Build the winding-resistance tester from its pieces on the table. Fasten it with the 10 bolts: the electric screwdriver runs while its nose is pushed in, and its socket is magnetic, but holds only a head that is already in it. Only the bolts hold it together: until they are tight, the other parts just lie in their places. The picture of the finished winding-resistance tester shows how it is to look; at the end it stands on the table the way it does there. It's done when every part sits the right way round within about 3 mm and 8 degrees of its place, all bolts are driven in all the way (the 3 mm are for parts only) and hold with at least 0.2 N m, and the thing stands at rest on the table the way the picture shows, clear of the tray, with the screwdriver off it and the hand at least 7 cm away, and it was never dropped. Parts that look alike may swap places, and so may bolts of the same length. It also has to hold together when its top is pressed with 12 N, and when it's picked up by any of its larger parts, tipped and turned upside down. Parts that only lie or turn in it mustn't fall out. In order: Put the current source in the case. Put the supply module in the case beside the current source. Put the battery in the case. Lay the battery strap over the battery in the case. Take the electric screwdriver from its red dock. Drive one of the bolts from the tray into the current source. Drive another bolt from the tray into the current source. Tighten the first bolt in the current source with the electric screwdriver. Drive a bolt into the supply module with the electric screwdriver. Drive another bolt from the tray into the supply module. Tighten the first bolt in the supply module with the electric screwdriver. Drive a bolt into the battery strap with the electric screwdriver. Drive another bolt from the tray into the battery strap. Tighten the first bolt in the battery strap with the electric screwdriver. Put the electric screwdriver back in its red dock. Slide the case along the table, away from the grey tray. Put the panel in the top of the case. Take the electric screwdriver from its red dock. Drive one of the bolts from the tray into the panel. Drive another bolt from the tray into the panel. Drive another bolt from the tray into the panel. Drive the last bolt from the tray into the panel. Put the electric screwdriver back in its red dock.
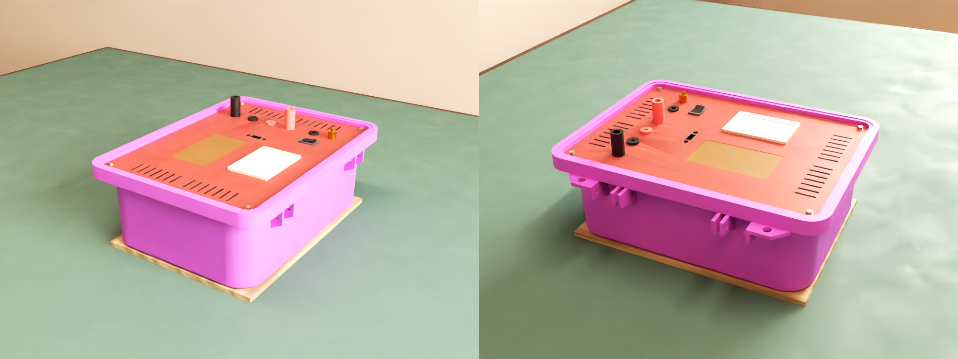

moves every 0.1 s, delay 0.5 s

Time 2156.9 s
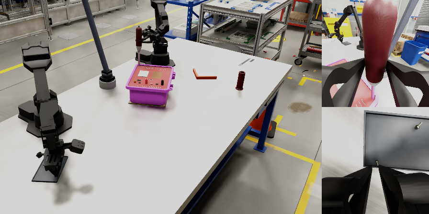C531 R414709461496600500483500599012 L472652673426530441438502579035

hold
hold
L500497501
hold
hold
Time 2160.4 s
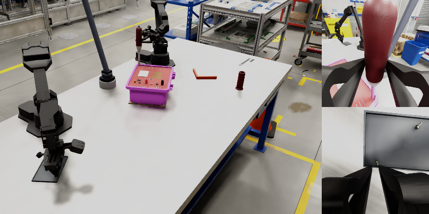C531 R414709461496600500483500599012 L472652673426530440438503578035

hold
hold
hold
hold
hold
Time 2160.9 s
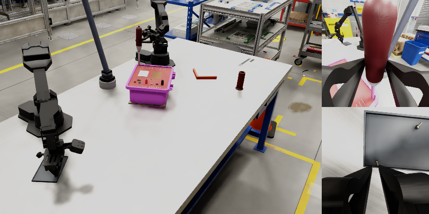C531 R414709461496600500483500599012 L472652673426530440438503578035

hold
hold
hold
hold
hold
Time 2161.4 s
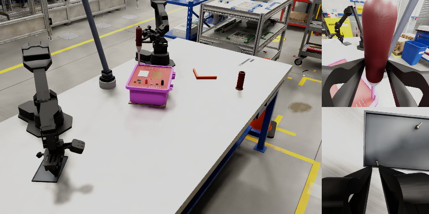C531 R414709461496600500483500599012 L472652673426530440438503578035

hold
hold
hold
hold
hold
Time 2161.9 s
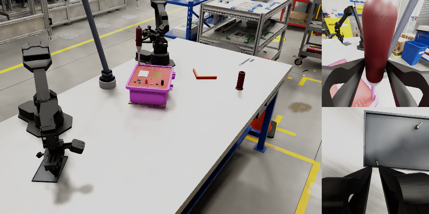C531 R414709461496600500483500599012 L472652673426530440438503578035

hold
hold
hold
hold
hold
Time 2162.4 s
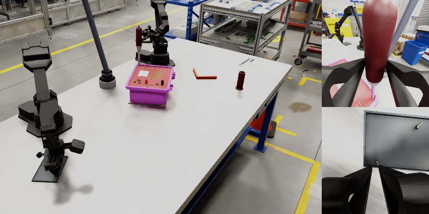C531 R414709461496600500483500599012 L472652673426530440438503578035

hold
hold
hold
hold
hold
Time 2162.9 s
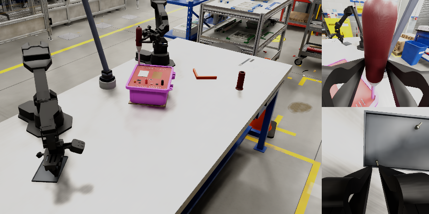C531 R414709461496600500483500599012 L472652673426530440438503578035

hold
hold
hold
hold
hold
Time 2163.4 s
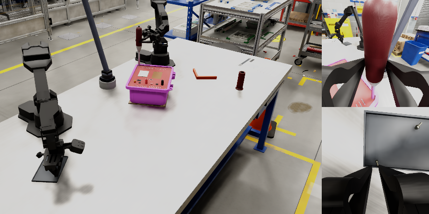C531 R414709461496600500483500599012 L472652673426530440438503578035

hold
hold
hold
hold
hold
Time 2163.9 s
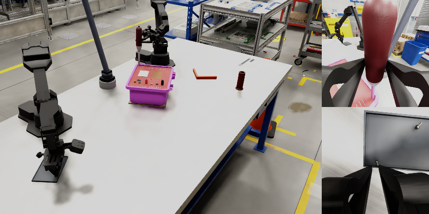C531 R414709461496600500483500599012 L472652673426530440438503578035

hold
hold
hold
hold
hold
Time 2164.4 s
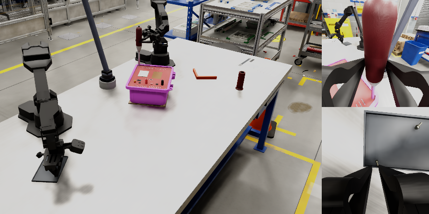C531 R414709461496600500483500599012 L472652673426530440438503578035

hold
hold
hold
hold
hold
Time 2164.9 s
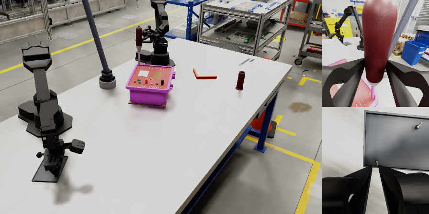C531 R414709461496600500483500599012 L472652673426530440438503578035

hold
hold
hold
hold
hold
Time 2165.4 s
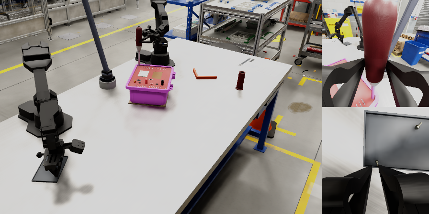C531 R414709461496600500483500599012 L472652673426530440438503578035

hold
hold
hold
hold
hold
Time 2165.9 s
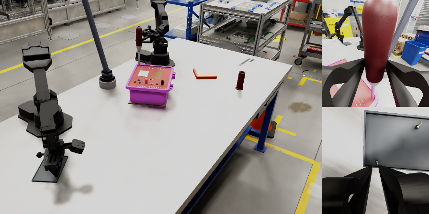C531 R414709461496600500483500599012 L472652673426530440438503578035

hold
hold
hold
hold
hold
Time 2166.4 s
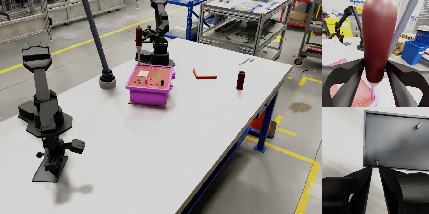C531 R414709461496600500483500599012 L472652673426530440438503578035

hold
hold
hold
hold
hold
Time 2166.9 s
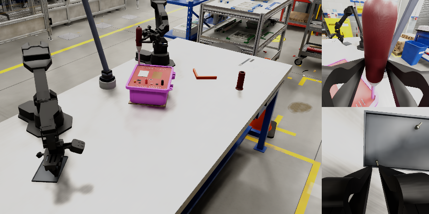C531 R414709461496600500483500599012 L472652673426530440438503578035

hold
hold
hold
hold
hold
